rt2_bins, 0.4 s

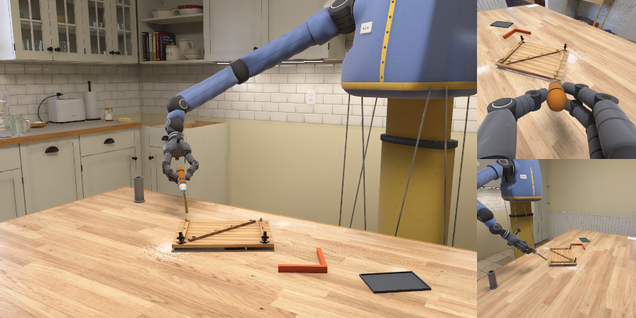R 839 -312 155, 25 74 -63, 95 -32 0, 18, tips 0 -25 175, 15 19 177, -15 13 176. Base. Camera 1497 1141 523, -52 -83 -19, -85 53 0

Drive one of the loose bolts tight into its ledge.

0 131 134 125 137 138 115 250 128 128 128 128 128 128 128 128 128 128 128 128
